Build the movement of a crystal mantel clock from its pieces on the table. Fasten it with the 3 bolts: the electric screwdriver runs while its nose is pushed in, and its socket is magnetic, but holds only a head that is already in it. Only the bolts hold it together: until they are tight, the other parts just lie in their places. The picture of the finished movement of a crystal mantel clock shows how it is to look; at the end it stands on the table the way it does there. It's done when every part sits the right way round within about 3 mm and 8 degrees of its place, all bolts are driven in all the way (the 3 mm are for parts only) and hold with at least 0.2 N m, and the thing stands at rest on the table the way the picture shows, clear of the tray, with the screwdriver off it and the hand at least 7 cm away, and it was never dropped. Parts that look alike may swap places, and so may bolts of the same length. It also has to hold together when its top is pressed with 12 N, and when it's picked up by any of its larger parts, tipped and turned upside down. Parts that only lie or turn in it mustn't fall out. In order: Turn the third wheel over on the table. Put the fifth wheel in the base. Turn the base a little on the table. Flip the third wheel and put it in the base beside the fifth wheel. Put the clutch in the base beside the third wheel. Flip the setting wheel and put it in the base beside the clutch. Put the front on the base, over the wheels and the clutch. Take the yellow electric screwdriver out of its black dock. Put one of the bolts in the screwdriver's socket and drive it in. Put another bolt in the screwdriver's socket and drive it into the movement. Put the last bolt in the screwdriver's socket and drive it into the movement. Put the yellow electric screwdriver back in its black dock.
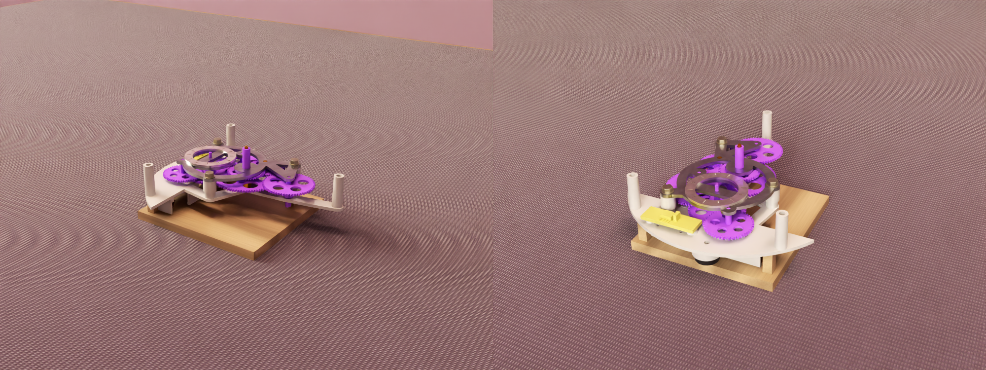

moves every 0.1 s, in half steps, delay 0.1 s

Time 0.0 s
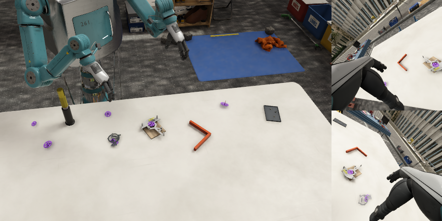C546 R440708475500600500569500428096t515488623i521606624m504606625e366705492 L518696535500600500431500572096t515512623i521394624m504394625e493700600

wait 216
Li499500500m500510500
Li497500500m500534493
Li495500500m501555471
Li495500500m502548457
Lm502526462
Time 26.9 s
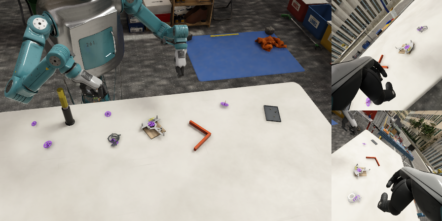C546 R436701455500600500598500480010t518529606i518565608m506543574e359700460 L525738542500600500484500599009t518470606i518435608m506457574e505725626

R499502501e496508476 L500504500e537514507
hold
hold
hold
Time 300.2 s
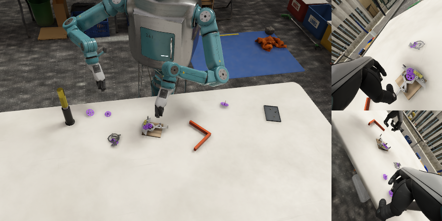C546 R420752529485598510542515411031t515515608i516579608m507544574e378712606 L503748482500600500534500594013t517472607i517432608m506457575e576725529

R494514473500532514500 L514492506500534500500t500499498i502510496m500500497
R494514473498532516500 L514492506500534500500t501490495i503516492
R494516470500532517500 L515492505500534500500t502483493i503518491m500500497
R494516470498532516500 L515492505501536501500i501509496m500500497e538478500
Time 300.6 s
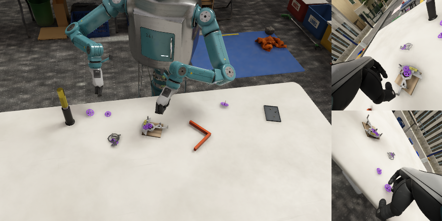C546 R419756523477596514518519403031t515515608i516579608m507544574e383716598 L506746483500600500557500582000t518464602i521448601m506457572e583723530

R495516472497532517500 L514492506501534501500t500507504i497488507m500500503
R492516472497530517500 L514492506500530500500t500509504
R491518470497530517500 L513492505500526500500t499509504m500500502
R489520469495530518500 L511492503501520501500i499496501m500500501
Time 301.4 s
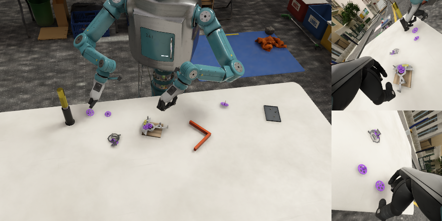C546 R414763510463590523469511405031t515515608i516579608m507544574e398722582 L511743485500600500580500560009t517470606i518436608m506457574e592717530

R490524463492528518500 L503500500500504500500
R491524470493522515500
R491524479494518514500 L500498500
R490524490496512510500
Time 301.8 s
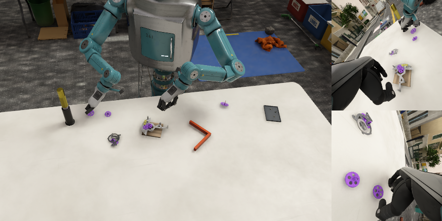C546 R412768504457586526452502412031t515515608i516579608m507544574e406724575 L511743485500600500581500559009t517470606i518436608m506457574e592717530

R490524498497506506500
R490520504
R493514504
R496508504
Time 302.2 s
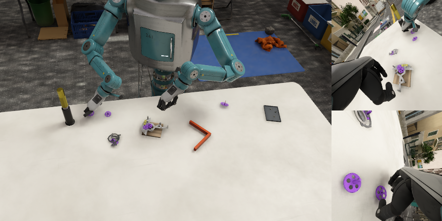C546 R410772504455586526449500414031t515515608i516579608m507544574e407725576 L511743486500600500581500559009t517470606i518436608m506457574e592717530

hold
hold
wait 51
R500502500
R496508501499500499500e493498501
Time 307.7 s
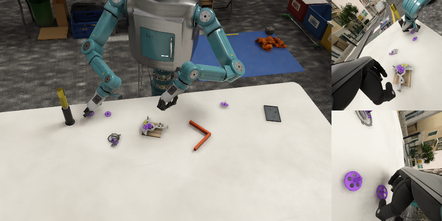C546 R410773504455586526450500414031t515515608i516579608m507544574e407725576 L511743486500600501581500559009t517470606i518436608m506457574e592717530

R494514503
R493512504 L500500500
R496508501499500499500
R497506500
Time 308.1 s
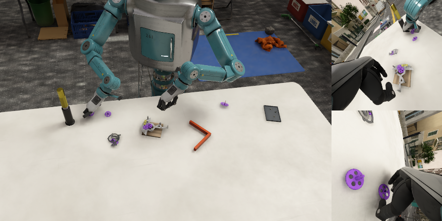C546 R409775505456586525450500414031t515515608i516579608m507544574e406725577 L511743486500600500581500559009t517470606i518436608m506457574e592717530

R499506501
R497504503
R499502501
hold
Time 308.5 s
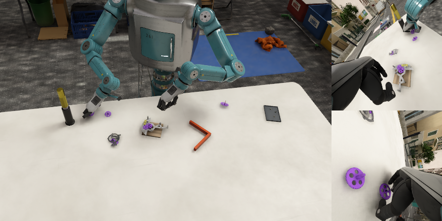C546 R408776505456586525450500414031t515515608i516578608m507544574e406726578 L511743486500600501581500559009t517470606i518436608m506457574e592717530

Rt500501499i500498500
Rt501505499i501495500
hold
Rt501505500i501495500
Rt500504500i500496500
Rt500503500
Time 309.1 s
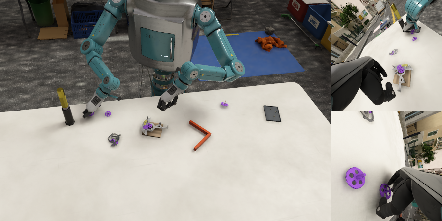C546 R408776505456586525450500414023t516520607i517573608m507544574e406726578 L511743486500600501581500559009t517470606i518436608m506457574e592717530

Rt500500499i500498499
Rm500500498
Rt500500499i500498499m500500497
Rm500500497
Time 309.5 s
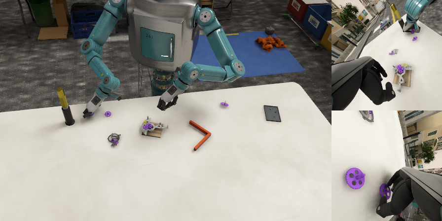C546 R408776505456586525450500414022t516520606i517571607m507544572e406726578 L511743486500600501581500559009t517470606i518436608m506457574e592717530

Rt500502500i500498500m500500497
hold
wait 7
Rt501501500
hold
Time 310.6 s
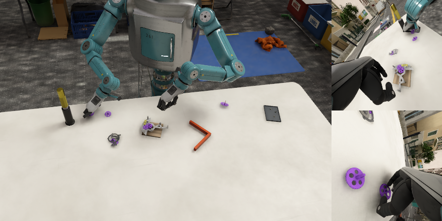C546 R408776505456586525450500414021t516521606i517571608m507544569e406726578 L511743486500600500581500559009t517470606i518436608m506457574e592717530

hold
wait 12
Rt500500499
hold
hold
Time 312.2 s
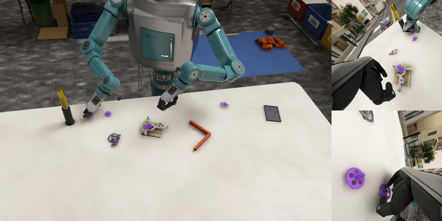C546 R408776505456586525450500414021t517521606i517571608m507544569e406726578 L511743486500600500581500559009t517470606i518436608m506457574e592717530

hold
Rt500501500
hold
hold
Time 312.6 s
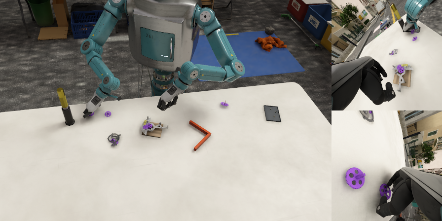C546 R408776505456586525450500414021t516521606i517571608m507544569e406726578 L511743486500600500581500559009t517470606i518436608m506457574e592717530

hold
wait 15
R500498500 L496502498501500501500t500497500i500503500
R500486500 L482504492503496509500t500498499i500502499
R501472499499502496500i501497499 L471506487502494514500t501491497i501508497m500500498
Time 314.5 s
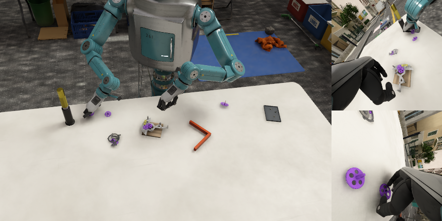C546 R409776505456586525450500414021t516521606i517571608m507544569e406725578 L510743485498600501581501559007t517469606i518437608m506457574e591718530

R507460493493506484500 L479506490t502486493i503513493m500500497
R514456486491512476500 Lt502485493i503514493m500500497
R520458484489514471500 Lt501491496i501508496m500500497
R525466479488514470500 L500500500t499507503i498493506m500500503
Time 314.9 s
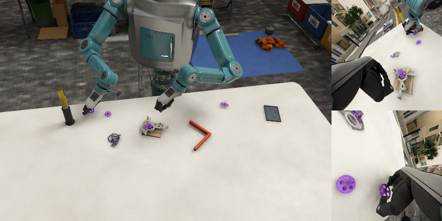C546 R411768503469592523445503417021t517521606i517571608m507544569e404724577 L506744484493600502579504561000t519458602i521447603m506457571e590719530

R525476479487516469500 Lt499508504i498493505
R525482479488516467500 Lm500500502
R525486479489516469500 Lm500499501
R523488481489516469500e506498494
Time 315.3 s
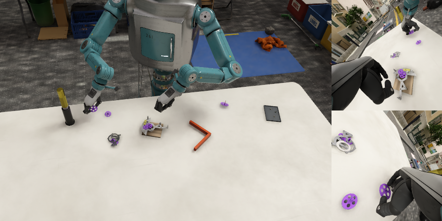C546 R417763499494598517437509423021t517521606i517571608m507544569e406724576 L506744484493600502579504561002t518465606i519440608m506457574e590719530

R523490481491516467500 Lm500500501
R522492482491516467500
R525494482494516467500
R523494484494516467500
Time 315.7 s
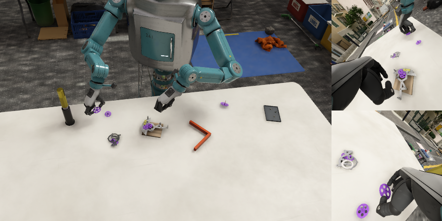C546 R423761494519598510432521430021t517521606i517571608m507544569e408725575 L506744484493600502579505561003t518466606i518440608m506457574e590719530

R523494484492516466500
R522496485494516467500
R523494484494516467500
R525494482495514466500 L496502498501498504500
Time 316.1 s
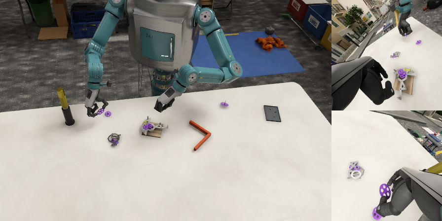C546 R429759491544590502431535437021t517521606i517571608m507544569e411726575 L506744484493600502579505561003t518466606i518440608m506457575e590719530

R523496484495514466500 L478506488504494516500
R522496482495514466500 L459512481506490527500
R522498482498514466500 L455512479506486533500
R522498482498514466500 L461510479508486534500
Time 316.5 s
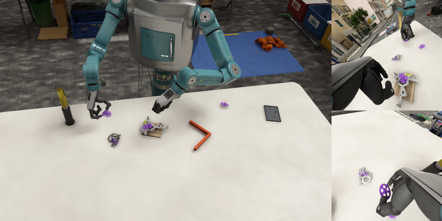C546 R435757486565576494435551443021t517521606i517571608m507544569e414728574 L500746481479598504574513566003t518466606i518440608m506457575e586724532

R525498482498514466500e504502499 L464512479508486534500
R526498484498512466500e494498500 L462512481509486533500
R526498484498512466500e494498500 L462512481510488534500
R527498482499512465500e500500500 L465512481510488534500
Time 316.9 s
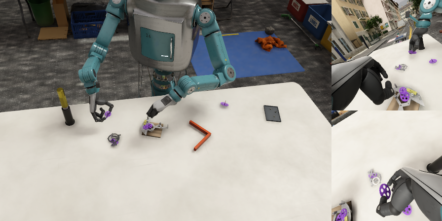C546 R441756483581557487445565448021t517521606i517571608m507544569e415728574 L491748477456589507563525574003t518466606i518440608m506457575e582730535

R526498481499512465500i500498499 L465514484512488533500
R527498479498510463500 L462514483512488533500
R532500478500508462500 L461516482513488531500
R533498477501508463500 L459516481515490533500
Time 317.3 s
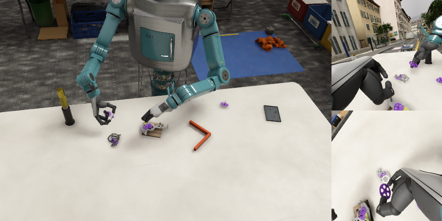C546 R448755478592534480461578452021t517521606i517571608m507544569e418729573 L482750473435575510549532581003t518466606i518440608m506457575e575735538

R532496475501508466500 L455514479515490533500
R530496477501508472500 L454514480513490531500
R526496481501506477500 L455514482512492527500
R522498485500504483500 L458512485511494523500
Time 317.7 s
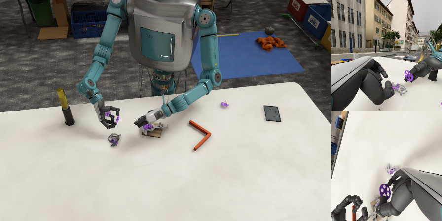C546 R455753473596512475478586454021t517521606i517571608m507544569e424728569 L472752469418556512536533588003t518466606i518440608m506457575e564738539

R517500489500502489500 L463506491508496514500
R512500492500502492500 L468504498504498507500
R509498495 L474502502
R507500496500500497500 L483502505
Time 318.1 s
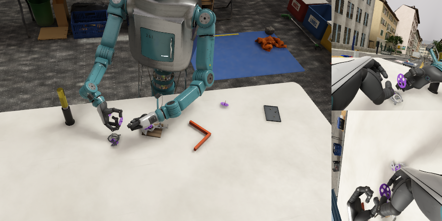C546 R458753471596504474484588455021t517521606i517571608m507544569e426727568 L464753467413547513531531590003t518466606i518440608m506457575e557738539

L493500504500500500500
hold
L500500500
hold
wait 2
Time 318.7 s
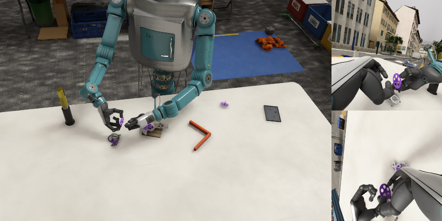C546 R459753470596503474485588455021t517521606i517571608m507544569e426727567 L463753468413547513530531590003t518466606i518440608m506457575e556739540

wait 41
Rt499500500
hold
hold
hold
hold
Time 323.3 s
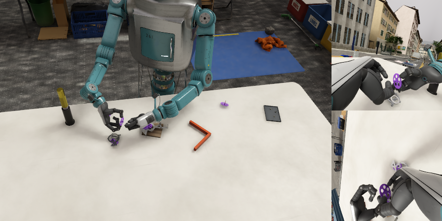C546 R459753470596503474485588455021t516521607i517571607m507544569e426727567 L463753468413547513530531590003t518466606i518440608m506457575e556739540

hold
hold
hold
Rt500501500
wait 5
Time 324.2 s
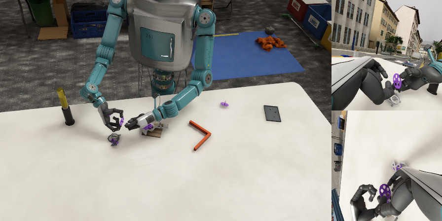C546 R459753470596503474485588455021t516521607i517571607m507544569e426727567 L463753468413547513530531590003t518466606i518440608m506457575e556739540

hold
hold
hold
hold
hold
hold
hold
hold
Rt500501499
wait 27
L497500500
L487500504
